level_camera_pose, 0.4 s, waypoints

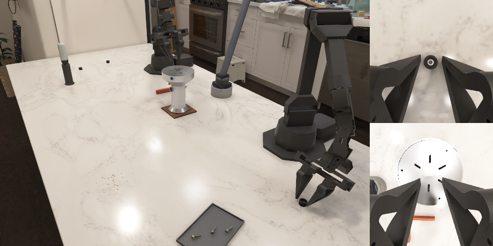R -41 339 1111, 18 94 -29, -86 1 -52, 31. L 313 548 560, -43 87 -26, -53 0 85, 31. Camera 565, 0 49 87, 100 0 0
R490585528518594471414501448031 L578637390457587474447500585031

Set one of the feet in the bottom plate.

R474584542514596474408503460031 L578637390457587474447499585015
